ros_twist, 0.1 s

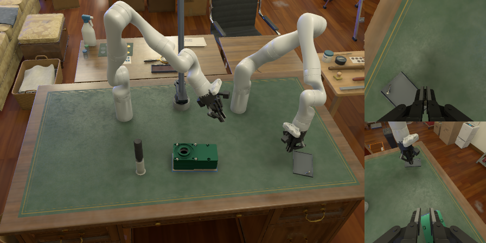R 415 121 306, 24 52 -82, 91 -42 0, 17. L 468 474 106, 4 -8 -100, -89 -46 0, 4. Camera 1456 -208 1349, -70 10 -71, 12 99 2

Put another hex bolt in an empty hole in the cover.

right_twist: {linear: {x: 0.008, y: 0.044, z: -0.022}, angular: {x: 0.00, y: 0.00, z: 0.00}}
right_gripper: {position: 0.017}
left_twist: {linear: {x: -0.065, y: -0.054, z: 0.036}, angular: {x: 0.27, y: 0.19, z: 0.64}}
left_gripper: {position: 0.000}
